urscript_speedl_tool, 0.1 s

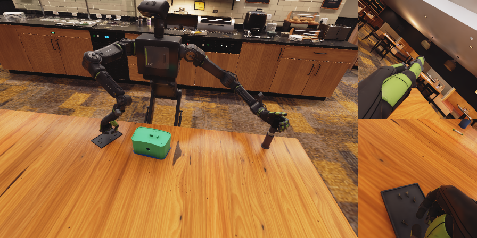R -361 723 809, 6 98 -18, -99 5 -9, 2, tips 17 34 106, 19 60 108, 6 43 74, -10 40 66, -21 39 60. L 502 565 742, -47 -2 -88, -86 21 46, 0, tips 64 -96 80, 23 -80 105, 5 -84 111, -13 -79 106, -31 -68 91. Base. Camera 748, 3 59 80, 100 -5 0

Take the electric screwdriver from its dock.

speedl(in_tool([0.000, 0.000, 0.000, 0.00, 0.00, 0.00]), a=5) # right
rq_move(248) # right
set_thumb([0.000, 0.000, 0.000]) # right
set_index([0.000, 0.000, 0.000]) # right
set_middle([0.000, 0.000, 0.000]) # right
set_ring([0.000, 0.000, 0.000]) # right
set_little([0.000, 0.000, 0.000]) # right
speedl(in_tool([0.001, 0.024, -0.006, 0.00, 0.00, 0.00]), a=5) # left
rq_move(255) # left
set_thumb([0.000, 0.000, 0.000]) # left
set_index([0.000, 0.000, 0.000]) # left
set_middle([0.000, 0.000, 0.000]) # left
set_ring([0.000, 0.000, 0.000]) # left
set_little([0.000, 0.000, 0.000]) # left
set_base([0.000, 0.000, 0.00])
